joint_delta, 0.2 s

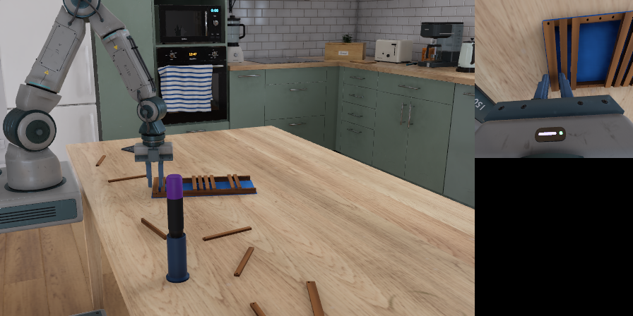R joints -20 23 -34 137 29 27 68, 392 -60 36, 0 0 -100, 96 -28 0, 21. Torso joints 431. Base. Camera 53 -1487 513, 38 89 -27, 92 -39 0

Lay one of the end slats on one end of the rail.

R493495493499492506507511
